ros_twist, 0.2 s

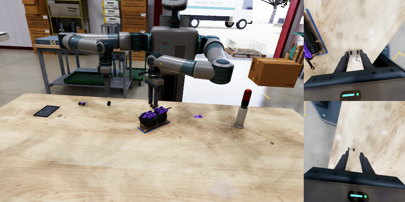R 386 -368 85, 0 0 -100, 98 19 0, 44. L 375 -108 27, 1 0 -100, -81 -59 -1, 44. Base. Camera 1369 -67 527, -90 -4 -44, -7 100 4

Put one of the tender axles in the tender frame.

right_twist: {linear: {x: 0.000, y: 0.000, z: 0.000}, angular: {x: 0.00, y: 0.00, z: 0.00}}
right_gripper: {position: 0.044}
left_twist: {linear: {x: 0.000, y: 0.000, z: 0.000}, angular: {x: 0.00, y: 0.00, z: 0.00}}
left_gripper: {position: 0.028}
cmd_vel: {linear: {x: 0.000, y: 0.000}, angular: {z: 0.00}}
